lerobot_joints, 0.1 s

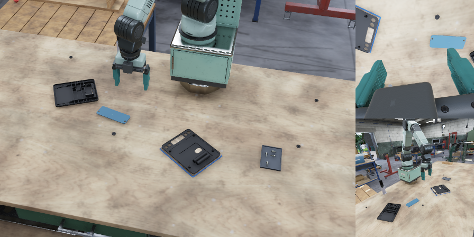R joints 23 25 0 110 0 46 -22, 412 -199 273, 0 0 -100, 1 -100 0, 94. Camera 1547 169 1249, -71 -12 -69, -20 98 3
{"j1.pos": 22.6, "j2.pos": 24.7, "j3.pos": 0.4, "j4.pos": 109.7, "j5.pos": -0.3, "j6.pos": 45.6, "j7.pos": -22.1, "grip.pos": 100}

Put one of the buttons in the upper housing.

{"j1.pos": 23.9, "j2.pos": 29.1, "j3.pos": 0.3, "j4.pos": 109.7, "j5.pos": -0.2, "j6.pos": 41.3, "j7.pos": -23.5, "grip.pos": 97}
